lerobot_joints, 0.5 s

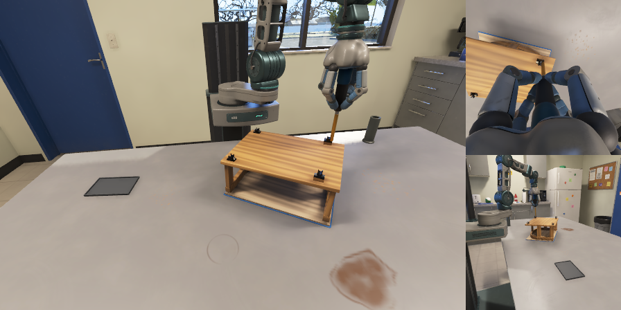R joints -42 17 -1 112 1 65 -1, 482 244 263, 6 2 -100, 91 41 6, 16, tips 0 -17 154, 17 0 155, 0 18 155, -17 0 155. Torso joints 582. Base. Camera 1024 -125 448, -86 10 -51, 14 99 -4
{"j1.pos": -41.6, "j2.pos": 17.1, "j3.pos": -0.9, "j4.pos": 112.5, "j5.pos": 0.8, "j6.pos": 65.2, "j7.pos": -0.9, "grip.pos": 10, "thumb_x.pos": 0.0, "thumb_y.pos": -17.5, "thumb_z.pos": 154.3, "index_x.pos": 17.2, "index_y.pos": 0.0, "index_z.pos": 154.7, "middle_x.pos": 0.0, "middle_y.pos": 17.6, "middle_z.pos": 154.7, "ring_x.pos": -17.1, "ring_y.pos": 0.0, "ring_z.pos": 154.7, "t1.pos": 581.8, "forward.pos": 0.0, "left.pos": 0.0, "turn_left.pos": 0.0}

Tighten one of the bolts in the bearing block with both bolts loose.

{"j1.pos": -41.6, "j2.pos": 17.1, "j3.pos": -0.4, "j4.pos": 112.5, "j5.pos": 0.9, "j6.pos": 65.2, "j7.pos": -0.7, "grip.pos": 1, "thumb_x.pos": 1.0, "thumb_y.pos": 2.5, "thumb_z.pos": 142.3, "index_x.pos": -13.8, "index_y.pos": -2.0, "index_z.pos": 132.7, "middle_x.pos": 4.0, "middle_y.pos": -14.4, "middle_z.pos": 130.7, "ring_x.pos": 11.9, "ring_y.pos": -2.0, "ring_z.pos": 134.8, "t1.pos": 581.5, "forward.pos": 0.1, "left.pos": -0.1, "turn_left.pos": 0.0}
